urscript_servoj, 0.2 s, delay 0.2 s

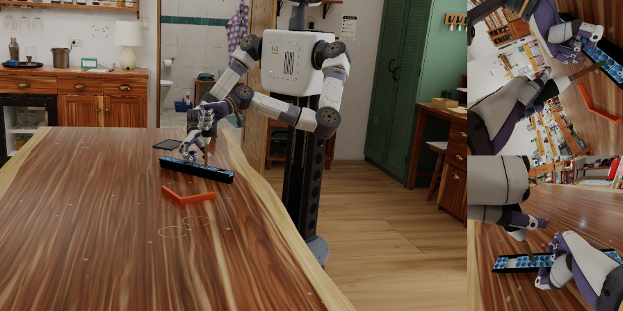R joints 34 15 -45 78 36 -39 55, 637 31 55, 3 71 -70, 100 -5 -1, 21, tips 17 22 106, 17 72 107, 6 43 74, -10 41 66, -22 39 59. L joints 43 22 -53 98 -1 -57 -29, 683 86 189, 80 44 -40, -44 89 11, 0, tips 66 -96 78, 21 -32 80, 6 -26 64, -11 -25 55, -27 -28 49. Torso joints 703. Base. Camera 1831 1252 574, -72 -64 -28, -67 74 5
servoj([0.5899, 0.2654, -0.7863, 1.3680, 0.6351, -0.6745, 0.9611]) # right
rq_move(199) # right
set_thumb([0.017, 0.022, 0.106]) # right
set_index([0.017, 0.072, 0.107]) # right
set_middle([0.006, 0.043, 0.074]) # right
set_ring([-0.010, 0.041, 0.066]) # right
set_little([-0.022, 0.039, 0.059]) # right
servoj([0.7429, 0.3925, -0.9250, 1.7138, -0.0183, -0.9991, -0.5051]) # left
rq_move(255) # left
set_thumb([0.066, -0.096, 0.078]) # left
set_index([0.021, -0.032, 0.080]) # left
set_middle([0.006, -0.026, 0.064]) # left
set_ring([-0.011, -0.025, 0.055]) # left
set_little([-0.027, -0.028, 0.049]) # left
set_torso([0.703])
set_base([0.000, 0.000, 0.0000])

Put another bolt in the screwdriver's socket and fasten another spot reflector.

set_thumb([0.016, 0.021, 0.106]) # right
set_ring([-0.010, 0.041, 0.065]) # right
set_little([-0.021, 0.040, 0.059]) # right
servoj([0.7380, 0.4012, -0.9206, 1.7192, -0.0172, -0.9921, -0.5010]) # left
set_thumb([0.065, -0.095, 0.080]) # left
set_index([0.021, -0.031, 0.075]) # left
set_middle([0.005, -0.030, 0.061]) # left
set_ring([-0.012, -0.027, 0.052]) # left
set_little([-0.027, -0.028, 0.048]) # left
